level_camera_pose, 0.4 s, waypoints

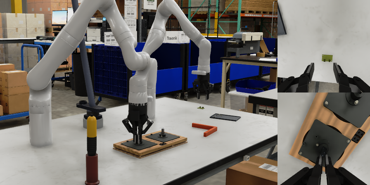R -2 454 1483, 0 100 1, 96 1 -27, 6. L 393 435 2279, 0 100 0, -79 0 61, 50. Camera 1275, 0 18 98, 100 -1 0
R500614621500600501596501473006 L598609820500600500421500561050

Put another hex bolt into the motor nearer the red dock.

R500614621500600501596501473000
